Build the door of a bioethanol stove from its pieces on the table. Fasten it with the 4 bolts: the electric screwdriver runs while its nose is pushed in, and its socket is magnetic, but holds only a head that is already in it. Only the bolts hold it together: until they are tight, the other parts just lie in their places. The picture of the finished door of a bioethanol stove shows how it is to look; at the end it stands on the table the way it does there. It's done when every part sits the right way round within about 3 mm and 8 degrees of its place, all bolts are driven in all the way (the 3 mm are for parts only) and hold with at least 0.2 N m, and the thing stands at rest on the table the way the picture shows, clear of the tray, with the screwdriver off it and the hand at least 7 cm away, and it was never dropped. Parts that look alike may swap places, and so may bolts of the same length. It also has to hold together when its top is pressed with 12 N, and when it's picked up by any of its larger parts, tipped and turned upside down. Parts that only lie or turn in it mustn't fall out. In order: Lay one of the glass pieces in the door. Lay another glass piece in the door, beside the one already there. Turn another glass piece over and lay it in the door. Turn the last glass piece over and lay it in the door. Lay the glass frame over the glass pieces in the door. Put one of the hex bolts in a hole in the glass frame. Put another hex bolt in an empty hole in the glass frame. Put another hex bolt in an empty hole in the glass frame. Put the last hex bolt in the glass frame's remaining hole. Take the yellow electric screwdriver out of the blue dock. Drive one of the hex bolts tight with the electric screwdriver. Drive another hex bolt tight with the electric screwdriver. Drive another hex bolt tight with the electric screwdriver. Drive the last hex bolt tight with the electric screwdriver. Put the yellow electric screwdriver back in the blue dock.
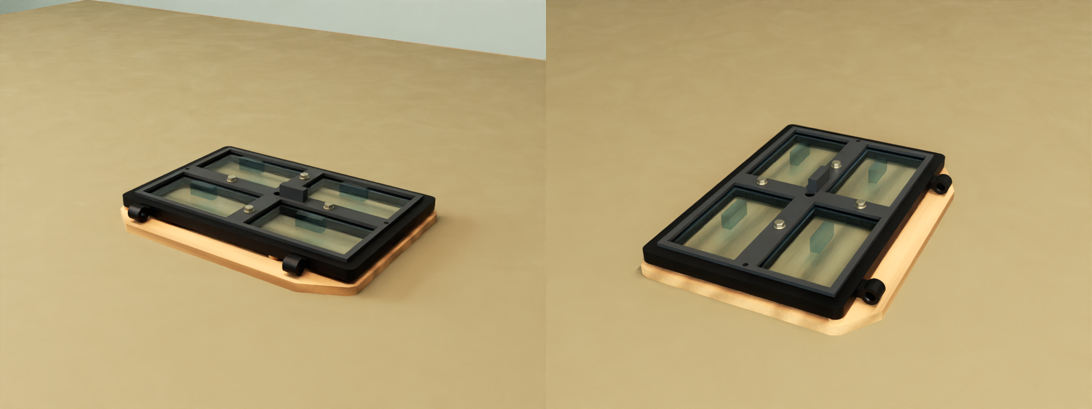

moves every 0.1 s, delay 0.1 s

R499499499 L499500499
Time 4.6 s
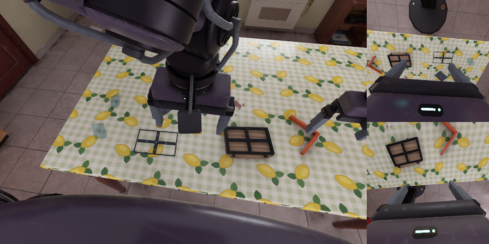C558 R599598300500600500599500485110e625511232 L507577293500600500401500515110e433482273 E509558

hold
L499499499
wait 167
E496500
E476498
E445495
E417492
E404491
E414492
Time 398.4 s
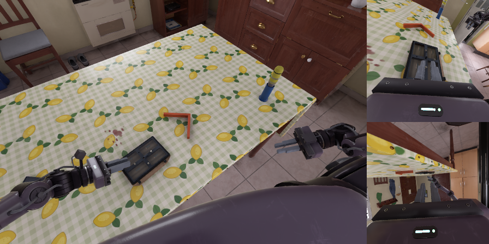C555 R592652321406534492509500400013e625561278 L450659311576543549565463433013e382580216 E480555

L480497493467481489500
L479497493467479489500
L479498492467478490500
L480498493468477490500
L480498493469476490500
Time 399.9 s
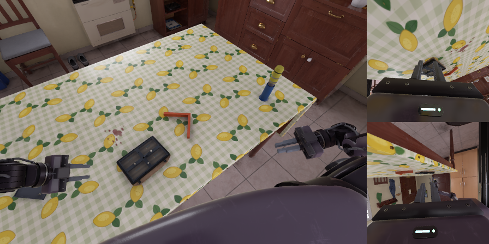C555 R592651321406535492509500400013e625561278 L416656300546583533479474594026e378569208 E480555

L479500493479466496500
L478502492480465497500
L478502492481464497500
L478502491482464498500
L478502492483464499500
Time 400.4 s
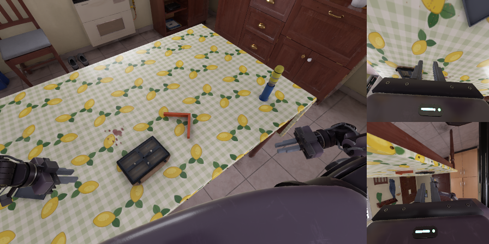C555 R592651321406535492509500400013e625561278 L404657296533591525423510563026e378569208 E480555

L478503493485463499500
L479503493486462499500
L480503492486461500500e500500506
L479503493488461501500
L479504493489461502500
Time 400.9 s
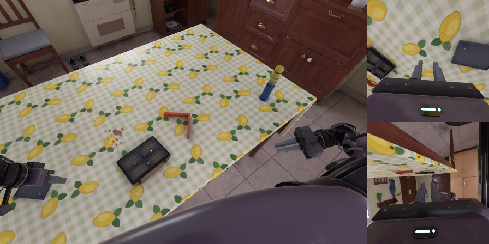C555 R592651321406535492509500400013e625561278 L392659292518597517402520491026e378570210 E480555

L479504492490461502500
L479504492491461503500
L478504492493461504500
L478505492494461505500
L478506492495461505500
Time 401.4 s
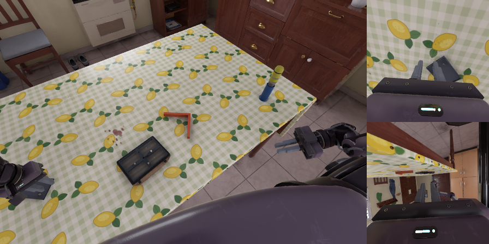C555 R592651321406535492509500400013e625561278 L380661288503600508435508425026e378572212 E480555

L480507492496462505500
L482508492498467505500
L486509493499475505500
L491509495499483503500
L495508497500490502500
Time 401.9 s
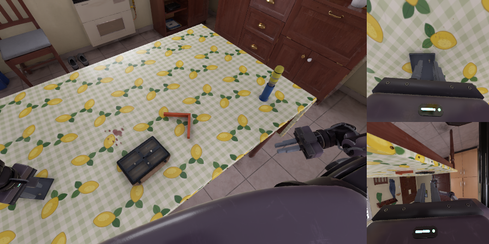C555 R592651321406535492509500400013e625561278 L371666285491600501489500401026e380575214 E480555

L498506498
L500503499
L500500499500500500500
hold
hold
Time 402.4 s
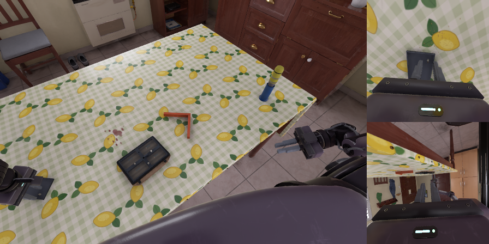C555 R592651321406535492509500400013e625561278 L370668284490600500494500400026e380576214 E480555

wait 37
L500500499500500500495
hold
L501501499
L503502499
L504503499
L504504499500500500495
L504504499
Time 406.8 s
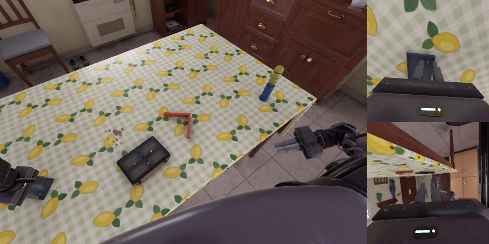C555 R592651321406535492509500400013e625561278 L372670284490600500495500400016e380577214 E480555

L503503499500501500495
L502503499
L501504499
L500505499
L500504499
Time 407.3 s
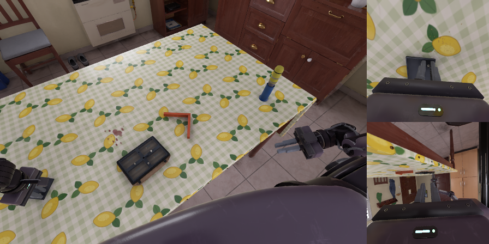C555 R592651321406535492509500400013e625561278 L373672285490600500494500400011e381578215 E480555

L500502499
L500501499
L500501499501500500497
hold
hold
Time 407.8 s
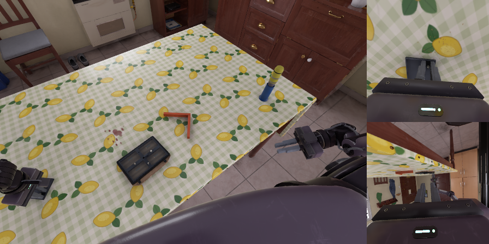C555 R592651321406534492509500400013e625561278 L373672285490599501494500400011e380578215 E480555

hold
hold
L500501499500500500497
hold
hold
hold
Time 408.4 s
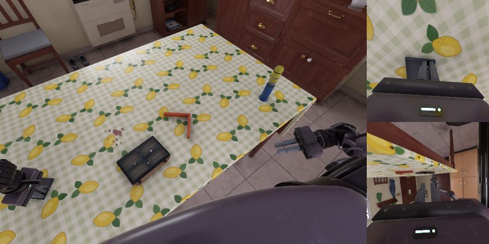C555 R592651321406535492509500400013e625561278 L373672285490599501494500400006e381578215 E480555

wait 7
L500500499
hold
L499499500
L498499503
L497499504
L497499504
L498500503
L499501501500500500506
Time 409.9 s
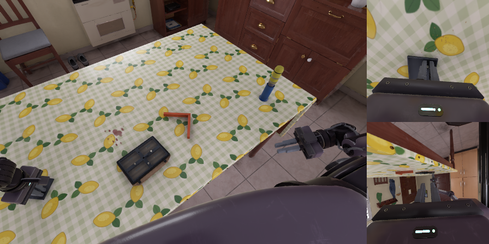C555 R592651321406535492509500400013e625561278 L372672286490599501494500400006e381579216 E480555

hold
hold
hold
hold
hold
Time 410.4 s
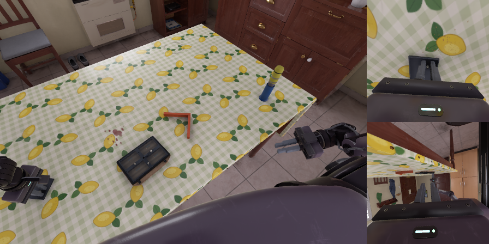C555 R592651321406535492509500400013e625561278 L372672287490599501494500400012e381579217 E480555

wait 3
L500499499
L500496499500500500514
L498493499
L496492499
L495492499
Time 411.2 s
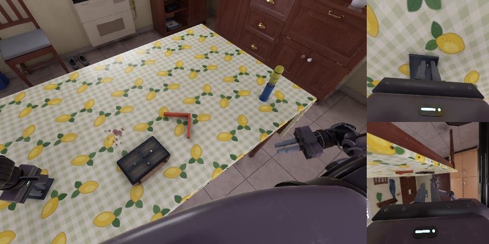C555 R592651321406534492509500400013e625561278 L371670287490599500494500400012e381578216 E480555

L495493499
L496495499
L498498499
hold
hold
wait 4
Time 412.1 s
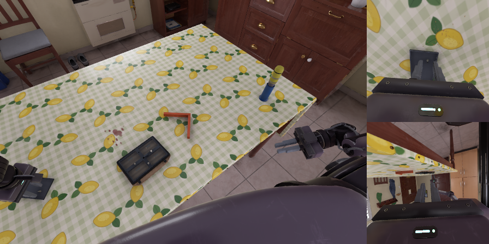C555 R592651321406535492509500400013e625561278 L369668287490599500494500400026e380577216 E480555

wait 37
L500500499500500500495
L500500499500499500500
L501501499
L503502499501499500500e500498502
L504503500500498499500
L503502500500497500495
L503503500500497500500
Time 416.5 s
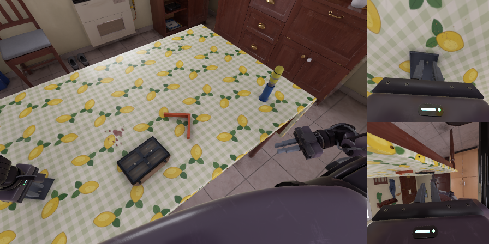C555 R592652321406535492509500400013e625561278 L371670287491600500497500400016e381578217 E480555

L502503499501498500497
L502504499
L501504499500499500500
L501505499
L500504499
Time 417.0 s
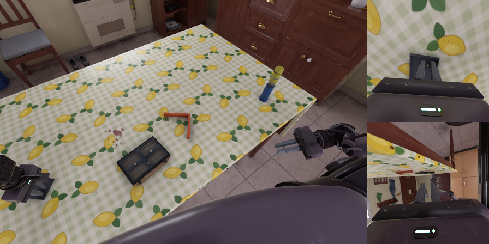C555 R592652321406535492509500400013e625561278 L372672287490600500500500400013e381579217 E480555

L500503498
L500501499
L500501499500500500496
hold
hold
hold
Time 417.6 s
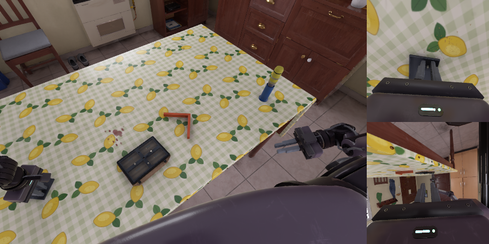C555 R592652321406534492509500400013e625561278 L372673287490600500500500400013e381579217 E480555

hold
L500501499500500500497
hold
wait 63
L500498499
L500495499
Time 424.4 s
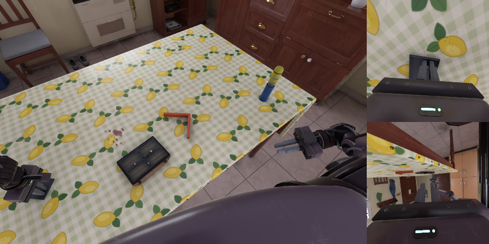C555 R592652321406534492509500400013e625561278 L372673287490599500500500400006e381579217 E480555

L501488500500503499500
L503480500500507498500
L507471501499514497500
L511464503499522496500e495486503
L515460506499530495500e493478506
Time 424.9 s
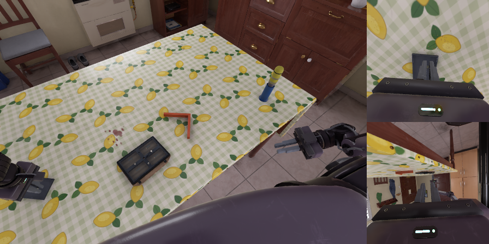C555 R592652321406535492509500400013e625561278 L374662288494600500484499401006e379574217 E480555

L518459507499536494500e492473509
L519458506500538494500e493471509
L519459506500538493500e495468509
L519461507501539493500e496467510
L519465508503539493500e498470510
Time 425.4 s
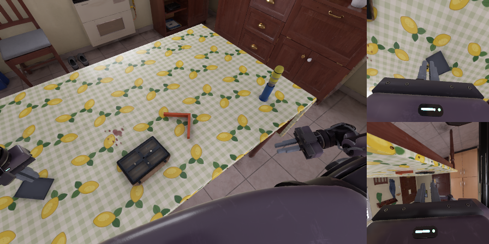C555 R592652321406534492509500400013e625561278 L384640292505600501424505435006e376557220 E480555

L519468508504539493500e500475509
L519470508505539494500e501477510
L519473507506538494500e501478509
Re501502500 L519475507507538493500e502475509
L519477507508539493500e504473509
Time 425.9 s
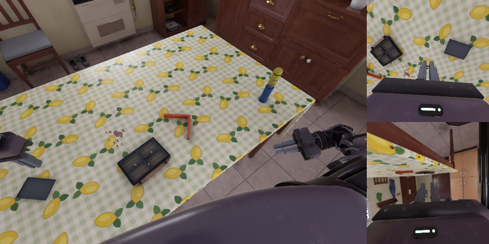C555 R593654321406534492509500400013e624564278 L395626297518598501402518504006e376546224 E480555

L519477508509539494500e506473509
L518478508510538494500
L517482507511537494500e504487507
L517485507512537493500
L518488507513537493500
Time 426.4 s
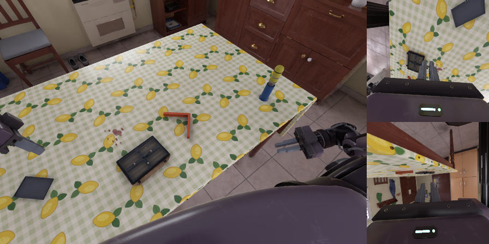C555 R592651321407535492509500400013e625561278 L405611302531595501433521571006e378533227 E480555

L519491507514536494500
L519493508516536494500
L518494508517536494500e503495508
L518496507517535494500
L518499507518535494500
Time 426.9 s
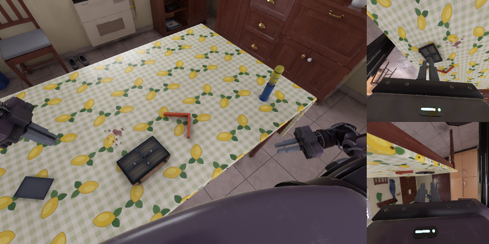C555 R592651321406534492509500400013e625561278 L416608306543590502497499600006e379531231 E480555

L518502507519535494500
L519504507520534494500
L519506507520533494500
L519508507521533494500
L518509507523532494500
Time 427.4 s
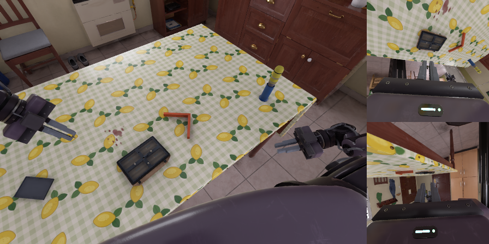C555 R592651321406534492509500400013e625561278 L427610311554584502555462574006e380533235 E480555

L517512506524532494500
L517515506524531494500
L518518507525530494500
L519520507526530494500
L519522507526529494500
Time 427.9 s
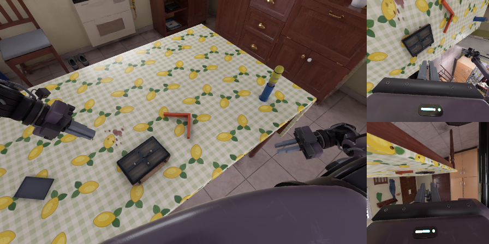C555 R592651321406535492509500400013e625561278 L437618316565576503576435508006e381537241 E480555

L518524507527528494500e506509517
L517527507528527494500
L517529508529527494500
L517532507530526494500e509524519
L518533507530525494500
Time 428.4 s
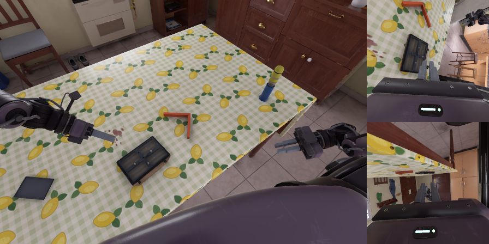C555 R592651321406535492509500400013e625561278 L447633321575567503553443438006e385545251 E480555

L518536506531524495500
L518538506531523495500
L515537505528520495500
L513534504524516496500
L509529503518511497500
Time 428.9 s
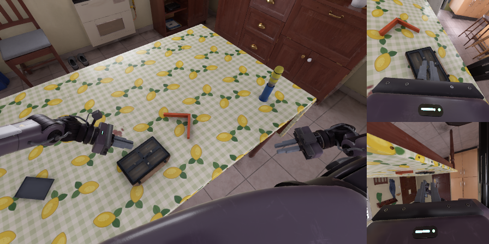C555 R592652321406535492509500400013e625561278 L457654324582557503514486402006e394560261 E480555

L505523502511507498500
L501516500505503499500
L500510499
hold
hold
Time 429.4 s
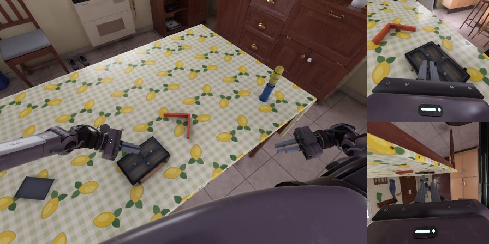C555 R592652321406535492509500400013e625561278 L459664325584554503504500400006e398568263 E480555

hold
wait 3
L500500499
hold
hold
L499499499
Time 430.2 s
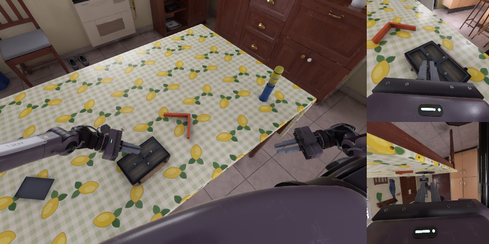C555 R592652321406534492509500400013e625561278 L459664325584554503504500400006e398568263 E480555

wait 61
L500501499
L500503499501500500500
L500504499
L499504499
L499502500
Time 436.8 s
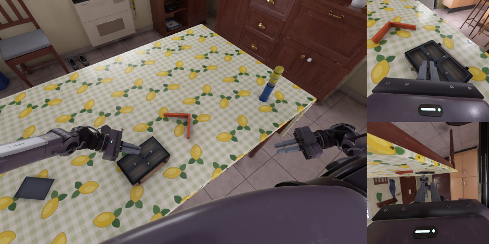C555 R592652321406534492509500400013e625561278 L459666326584554504504501400006e398569263 E480555

hold
L500500499
L500500498
L500500497
L500499497
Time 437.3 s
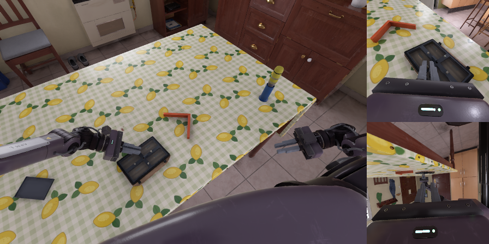C555 R592652321406534492509500400013e625561278 L459666326584554504504500400006e399569263 E480555

L501499499
L501499500
L501500500
hold
L500501500
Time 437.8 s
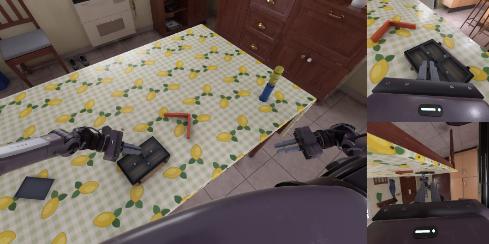C555 R592652321406535492509500400013e625561278 L459666326584555504504500400006e399569264 E480555

L500501499
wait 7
L501500500
hold
hold
L502501501
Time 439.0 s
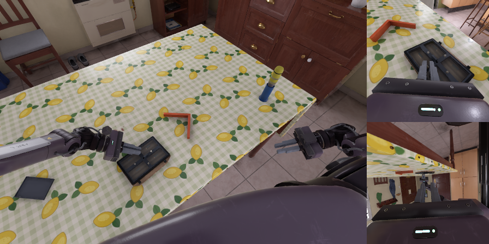C555 R592652321406535492509500400013e625561278 L459667326584554503504500400006e399570264 E480555

L502501499
L501501498
L501501497
L501501497
L501501498
L501502499
L501502500
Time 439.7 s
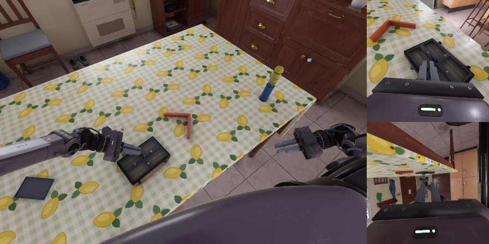C555 R592652321406534492509500400013e625561278 L459667326584554504504501400006e399570264 E480555

L501502501500500499500
L500502500500500498500
L500502498500499497500
L500502498500499495500
L499502498501500493500
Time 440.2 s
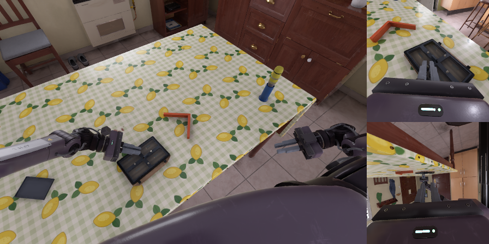C555 R592652321406534492509500400013e625561278 L459667326586551504505500400006e399573263 E480555

L499502498501500492500
L499502499500500491500
L499502499500500492500
L499502499500500494500
L499502499500500496500
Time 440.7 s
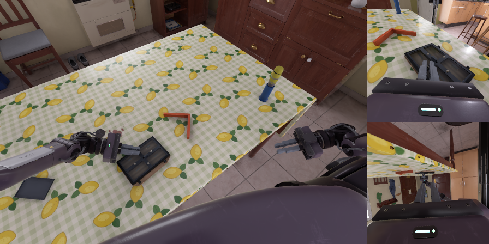C555 R592652321406534492509500400013e625561278 L458667326593536504504500400006e402582261 E480555

hold
hold
hold
hold
hold
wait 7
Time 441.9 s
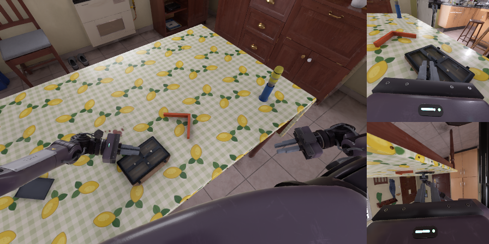C555 R592652321406534492509500400013e625561278 L458667326594534504504500400006e403583261 E480555

hold
hold
hold
hold
hold
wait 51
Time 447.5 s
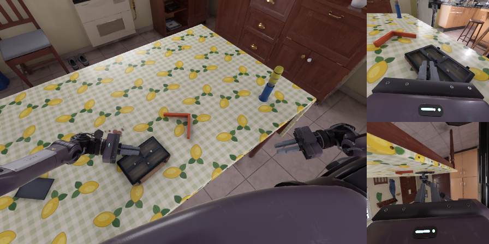C555 R592652321406534492509500400013e625561278 L458667326594534504504500400006e403583261 E480555

hold
hold
hold
hold
hold
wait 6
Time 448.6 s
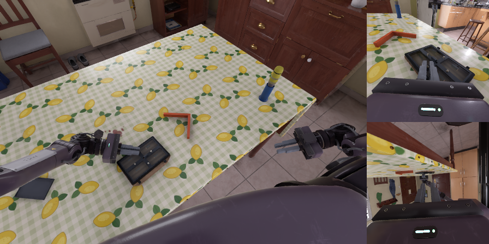C555 R592652321406534492509500400013e625561278 L458667326594534504504500400006e403583261 E480555

hold
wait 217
L500502499
L500501499500499501507
hold
hold
